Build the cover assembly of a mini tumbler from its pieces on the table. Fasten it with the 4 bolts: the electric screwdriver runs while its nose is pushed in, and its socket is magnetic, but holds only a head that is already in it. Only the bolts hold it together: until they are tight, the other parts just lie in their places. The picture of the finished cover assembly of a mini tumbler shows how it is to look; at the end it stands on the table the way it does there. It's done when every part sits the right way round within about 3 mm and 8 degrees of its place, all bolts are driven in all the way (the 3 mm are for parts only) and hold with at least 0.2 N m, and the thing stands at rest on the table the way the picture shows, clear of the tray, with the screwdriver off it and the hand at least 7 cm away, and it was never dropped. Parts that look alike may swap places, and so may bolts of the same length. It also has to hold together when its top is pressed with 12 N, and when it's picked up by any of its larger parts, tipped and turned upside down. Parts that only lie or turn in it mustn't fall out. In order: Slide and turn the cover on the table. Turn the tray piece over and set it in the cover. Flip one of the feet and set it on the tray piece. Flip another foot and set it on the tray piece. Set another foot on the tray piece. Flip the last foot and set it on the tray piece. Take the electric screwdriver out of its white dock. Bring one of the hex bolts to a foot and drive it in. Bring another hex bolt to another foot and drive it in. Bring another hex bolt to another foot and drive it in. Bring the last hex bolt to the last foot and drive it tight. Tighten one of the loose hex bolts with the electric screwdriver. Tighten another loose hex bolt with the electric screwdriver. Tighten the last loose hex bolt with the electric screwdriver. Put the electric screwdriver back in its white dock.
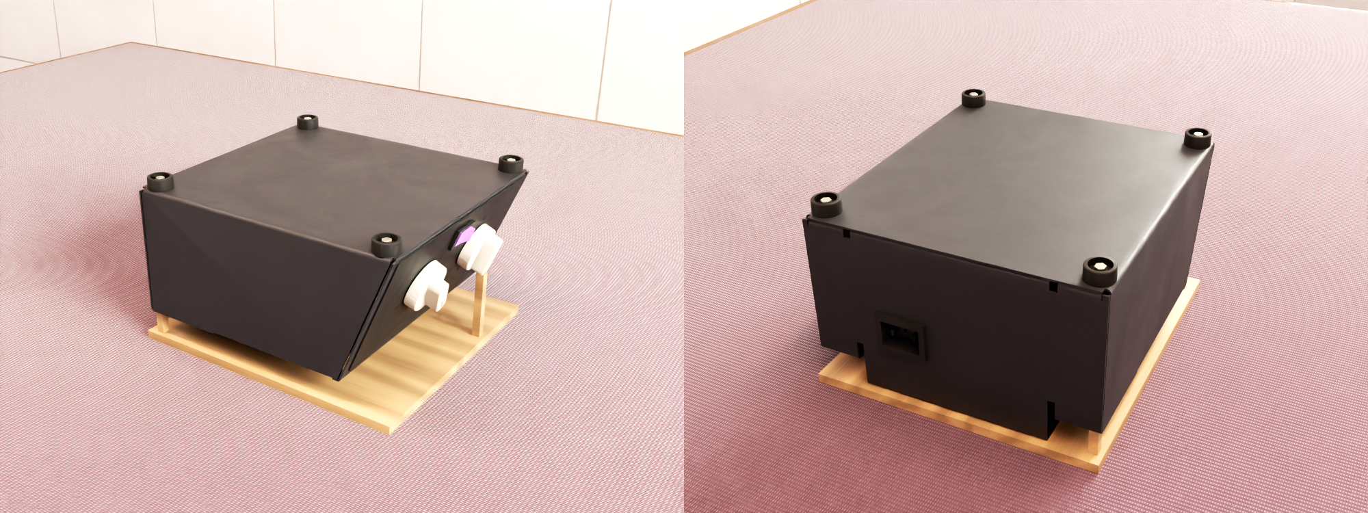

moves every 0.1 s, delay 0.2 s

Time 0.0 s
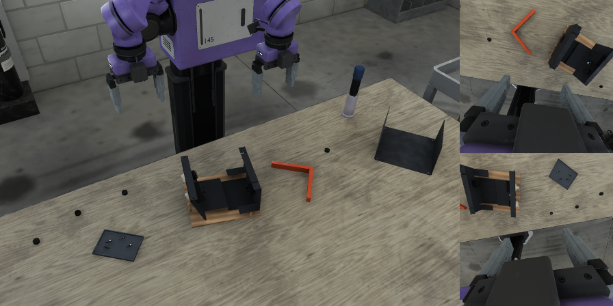C543 R446647447500600500413500450094e461565525 L528654476500600500413500450094e550573552

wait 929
B497500503
R504500499500499500500 L503500502500499500500 B489500511
R512500498500497500500 L509500505500497500500 B476499525
R522498498500495500500 L517498512500495500500 B461499540
R531497500499494500500 L523497518499494500500 B449498553
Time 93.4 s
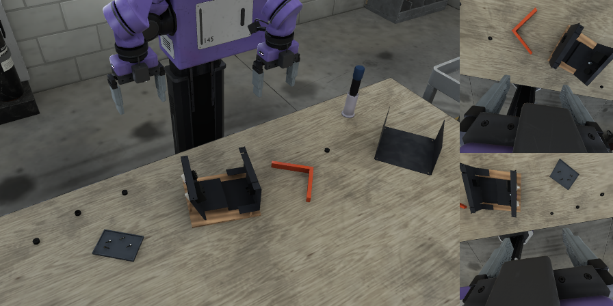C543 R447647447500600500414500449094e460565526 L529655478500600501414500448094e550573554

R533497502499493500500 L525497521499493500500 B439497561
R531498502499493500500 L522498520499494500500 B434496569
R525500502500495500500 L516500515500495500500 B431496570
R515500501500497499500 L509500509501497499500 B433496568
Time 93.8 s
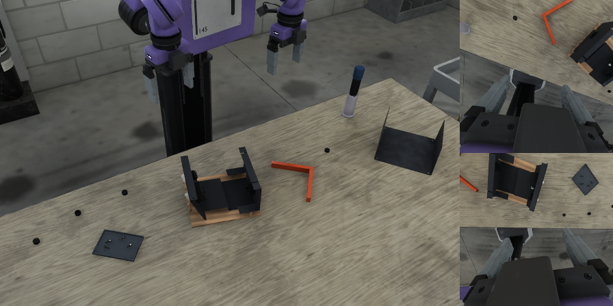C543 R466647462500600500428500431094e459566539 L539654510499600500428500431094e545571584

R505501500 L503500502 B437496563
R495500498500500499500 L497500496501500500500 B445497555
R487501495500502500500 L492501489500502500500 B456498543
R479501491500505500500e497499499 L488501482500505500500 B469499530
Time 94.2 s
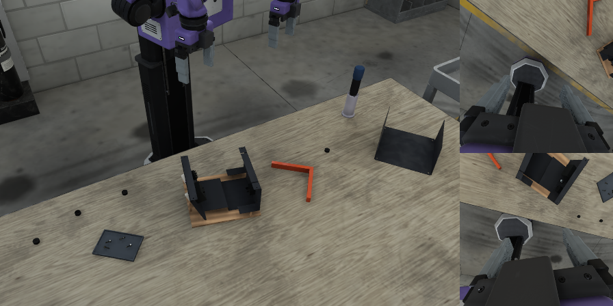C543 R478646485500600500445500417094e453567558 L538654547500600500445500417094e528570621

R473502488501506500500 L486502476500506500500 B484499516
R468502487501507500500 L484502473501507500500 B495499501
R466502488501508500500 L482502472501508500500 B501500487
R465502491500508500500e494497500 L481501473500508500500 B501500476
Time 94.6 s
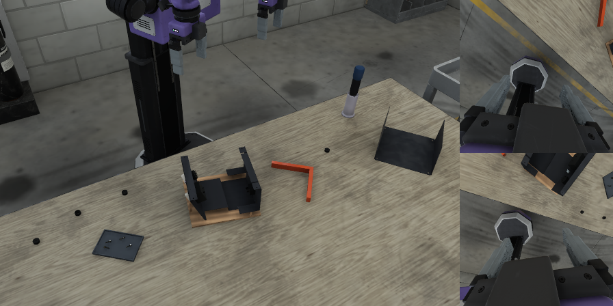C543 R471646492501600500447500415094e446566567 L530654556500600500447500415094e515571633

R464500495500508500500 L479499477500508500500 B500500464
R464499498500507501500e500500502 L478499481499507500500 B500500453
R466499500500507501500 L478499484500507500500 B500500443
R470500500500506501500e501501501 L481500484500506500500 B500500434
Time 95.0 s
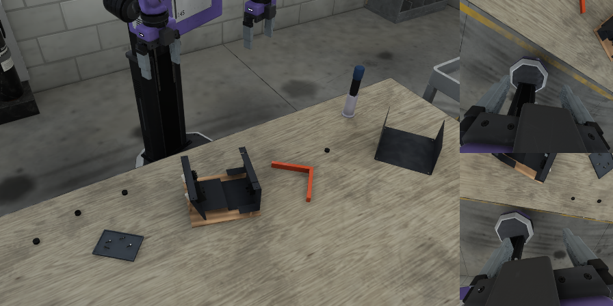C543 R449647487501600500433501426094e441565566 L518654540500600501433500425094e514574622

R474501500500506500500 L483500485500506500500 B500500427
R477500502500505500500e501500500 L483500489500505500500 B500500421
R480500504500504500500 L484500493499504500500 B500500417
R483499506500503500500 L487500496499503500500 B500500413
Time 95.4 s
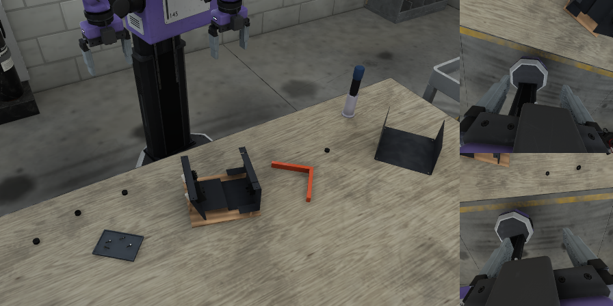C543 R414647489501600500416500445094e430565567 L495654523500600501416501445094e509576605

R488499506500503500500 L491499497499503500500 B500500412
R493499504 L494500498 B500500413
R498500501500501501500 L498500499 B500500416
R502500499500499501500 L502500501500499500500 B500500420
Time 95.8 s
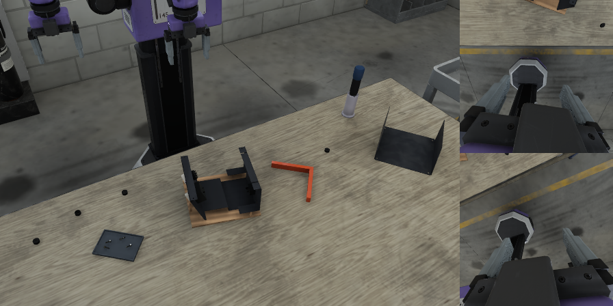C543 R379647501501600500404501470094e417565571 L465654512500600500405500470094e501578587

R506500497 L506499501 B500500426
R510499494500498500500 L510500501500497500500 B500500433
R513499491500497500500 L514500501500497500500 B500500442
R515499488500496500500 L517500500500496500500 B500500452
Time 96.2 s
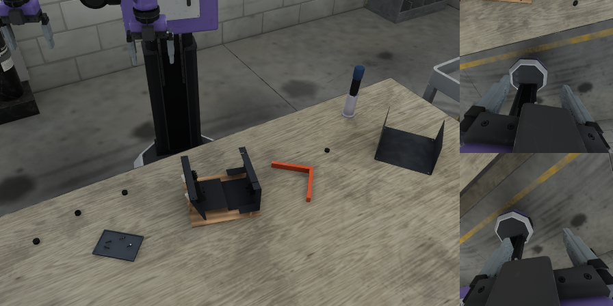C543 R355647517500600500400500491094e407565577 L441654509500600500400500491094e492578575

R518500485500495500500 L520500499500495501500e515495502 B500500463
R520500483500494500500 L523500499500494501500 B500500474
R522500480500494500500e501500499 L525500499500494500500 B500500486
R524499479500493500500 L527499499500494500500 B504500499
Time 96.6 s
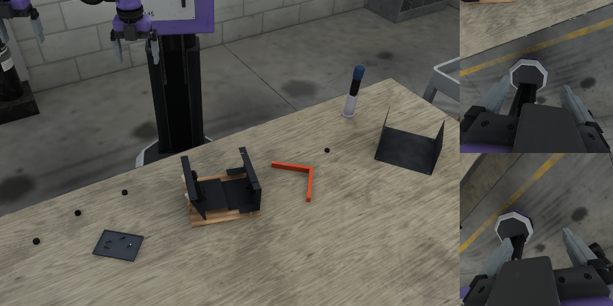C543 R347647524500600500400500499094e402565581 L433654509500600500400500498094e488576569

R526500478500493500500 L528499499500493500500 B514500514
R528500476500492500500 L530500499501492500500 B527500529
R530501472500492500500 L533502496501492500500 B541501544
R532502471500492500500 L533503496501492500500 B553502556
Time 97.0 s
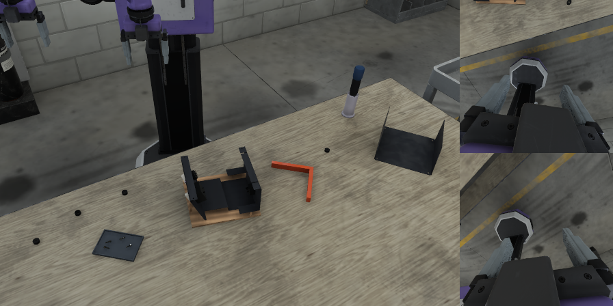C543 R355646514500600500400500490094e402565579 L442654507500600499400500490094e493574568

R531501475500492500500 L531502499501492500500 B562503564
R527500483500493500500 L524500502500493500500 B567504568
R519499490500495500500 L517500505 B568504570
R511499496 L510499504500498500500 B566504567
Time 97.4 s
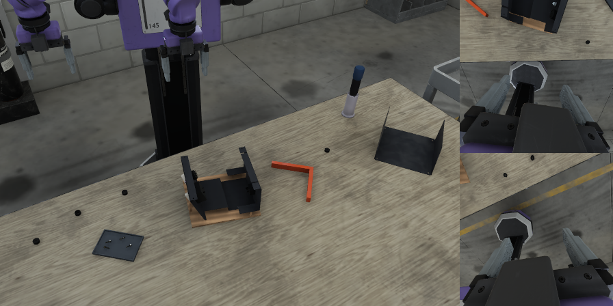C543 R387647474500600500406500466094e413567554 L473654488500600500406500466094e508571560

R503500500 L503500503 B560503561
R495499503499501500500 L496499500500501500500 B552503553
R487499506499503500500 L490499498500503499500 B540502541
R479498510499505499500 L484498496500505499500 B527501526
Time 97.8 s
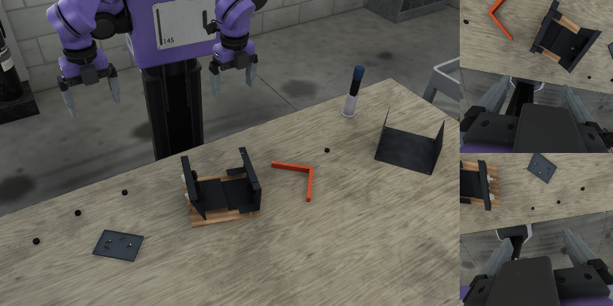C543 R423647441500600500415500447094e431567524 L504655473499600500415500447094e524570550

R470499512500507499500 L477498493500506499500 B512501511
R464498513500507499500 L472498492499507500500e493507487
R467499511500507500500 L474499492499507500500
R477499508 L482499494
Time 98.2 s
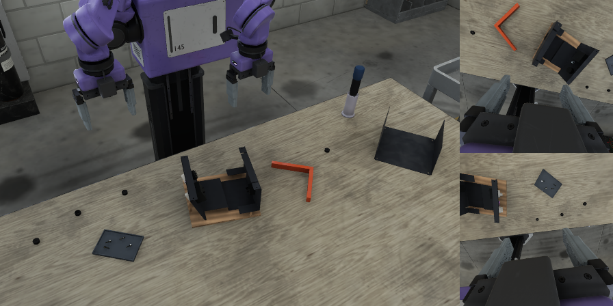C543 R430647433500600500415500447094e440566513 L511655465500600501416500446094e529571543

R490500503500503501500 L492500495500503500500
R497500500
R499500500
hold
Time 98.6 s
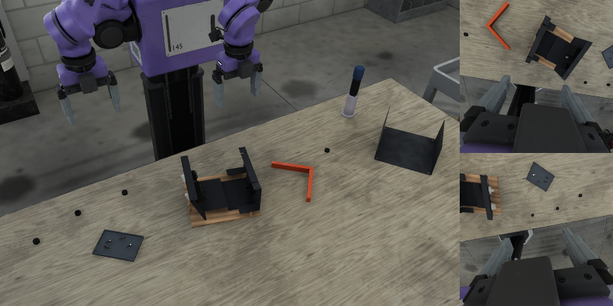C543 R421647436500600500413500451094e437565514 L504654463500600500413500451094e527573540

R499500501
L500500500
hold
hold
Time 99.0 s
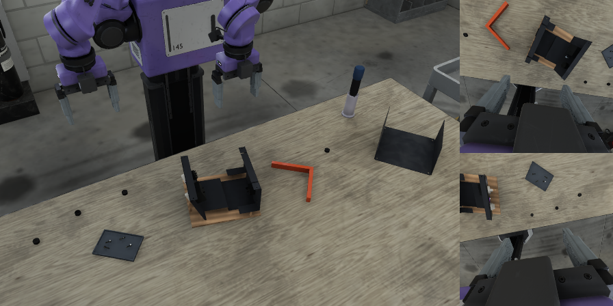C543 R421647436500600500412500452094e437565514 L504654463500600500412500452094e527573540

B500500500
hold
hold
hold
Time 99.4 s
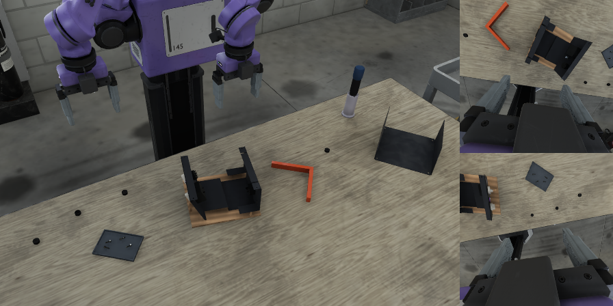C543 R421647436500600500412500452094e437565514 L504654463500600500412500452094e527573540

hold
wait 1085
L500500501500500500497
R505502498 L504501503500501500500
R511504495500501500491 L510504505500502500493
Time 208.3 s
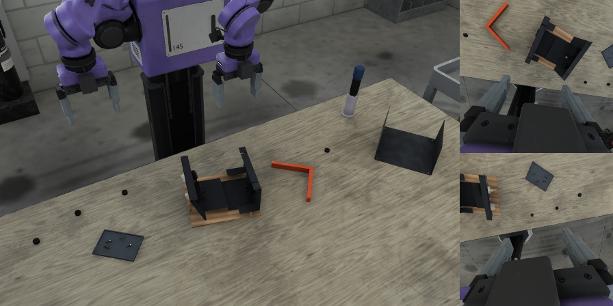C543 R421647436500600500412500452094e437565514 L504654463500600500412500452094e527573540

R522508489 L522508509500505500500
R532512484500502500490e502503486 L534512513500507500490
R542517480500503500500e499503480 L546515517500509500500
R550521479500504500490e498504477 L553518520500511500489
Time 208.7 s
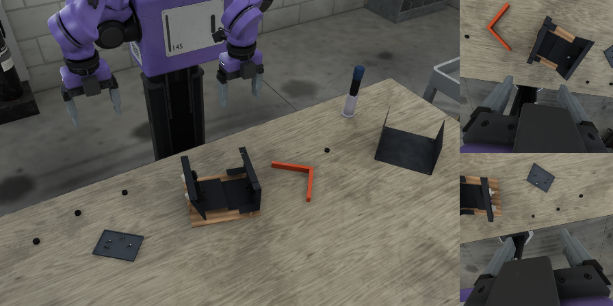C543 R424648434500600500412500452085e439566512 L507655465500600500411500454084e529573541

R554524480500504500500e500506474 L556520523500512500500
R558525482499504499490e502508474 L557521524500512500490
R560525487499505499500e502508474 L557520525501512500500
R561525491499505499492e505510476 L558520524501512500490
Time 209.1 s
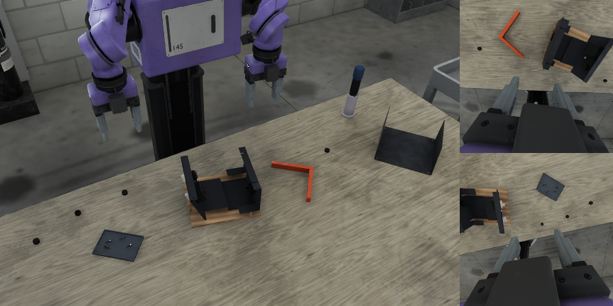C543 R440655427499600501410500456065e439568505 L523661471500600500406500465063e540572546

R560526497500505500500e506511477 L558519524501512499500
R559527502500504500497e509513480 L559519523500512499491
R558527507499504499500e508513482 L558519522500512499500
R557526511499505499500e510513485 L557520522500512500496
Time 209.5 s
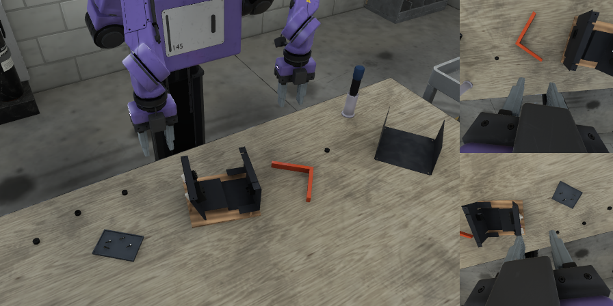C543 R461664424500600500408500461047e441571496 L543668480499600500402499479043e554575554

R555525516499505499500e510513487 L557521523500512499500
R553525521500505499500e513513489 L558522524500512499500
R552526526500504499500e512513490 L558522523500512499500
R551526531500504499500e512513490 L558522522501512499500
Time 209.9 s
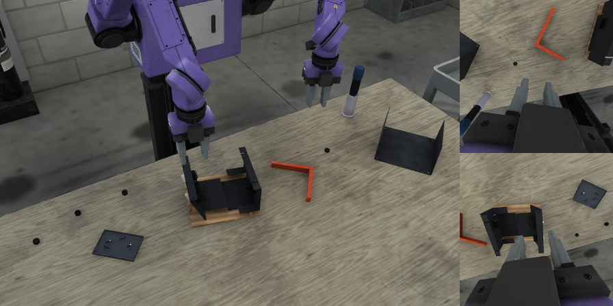C543 R480673427500600500406500466044e444576490 L563675488499600500400499494030e566580562

R550525535500504500500e511513491 L557521521500512500500
R547524538500505500500e511513492 L558521522500511499500
R541522537500504500500e511513493 L557520523500511500500
R535519534500503499500e509513493 L557519524500512499500
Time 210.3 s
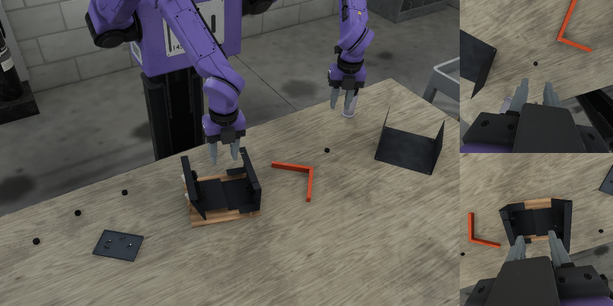C543 R498682438500600500404500471044e449581487 L583683496500600500400500509030e576588569

R526514526500502499500e506510493 L557519523500512499500
R518510518e503508493 L557521523500512499500
R509505510500501499500 L556520523500511499500
R504502504 L553520522500511499500
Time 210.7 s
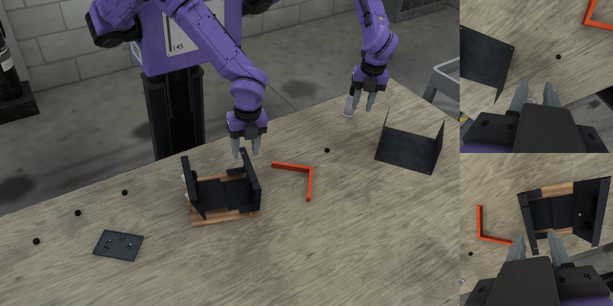C543 R511689450500600500403500476044e453585485 L603690504499600500403500523030e583598577

L546519519500510499500
L537519515500508499500
L525518509500505499500e506517497
L514517503
